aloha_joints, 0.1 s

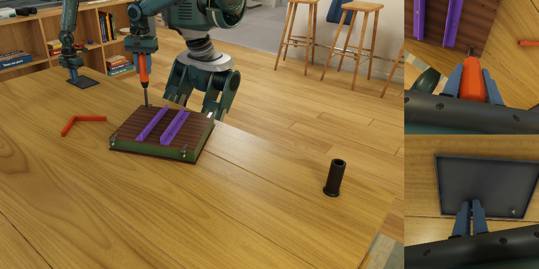R joints -62 145 -11 96 -17 18 144, 382 -451 15, 0 0 -100, -28 96 0, 6. L joints 120 27 -123 113 -70 65 -79, 396 98 209, 0 0 -100, 47 -88 0, 31. Torso joints 388. Base. Camera 1159 1033 661, -65 -55 -52, -65 76 0
[2.102, 0.474, -2.139, 1.971, -1.225, 1.134, -1.371, 0.28, -1.082, 2.533, -0.199, 1.676, -0.295, 0.306, 2.505, 0.05, 0.388, 0.000, 0.000, 0.000]

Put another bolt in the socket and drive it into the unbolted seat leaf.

[2.095, 0.475, -2.144, 1.973, -1.233, 1.125, -1.370, 0.01, -1.080, 2.532, -0.199, 1.677, -0.299, 0.306, 2.500, 0.03, 0.387, 0.000, 0.000, 0.000]
